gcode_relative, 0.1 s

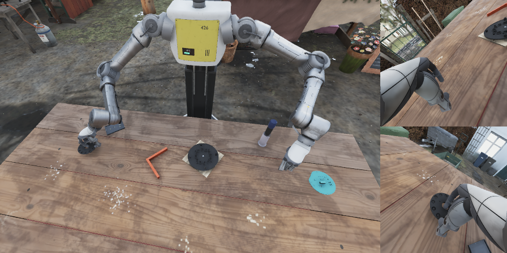R 614 -522 51, 17 2 -99, 12 -99 0, 16, tips 16 28 122, 17 74 124, 7 47 74, -11 45 66. L 588 484 91, 1 -7 -100, -89 46 -4, 19, tips 16 -26 123, 17 -75 124, 6 -47 80, -11 -44 71. Base. Camera 1037 129 870, -62 -12 -78, -17 99 -2

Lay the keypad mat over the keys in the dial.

T1 G91 G1 X-1.3 Y7.3 Z0.8 A-0.1 B-0.2 C2.2 S1.3
T2 G91 G1 X0.3 Y17.6 Z-1.9 A0.0 B0.3 C4.0 S18.3
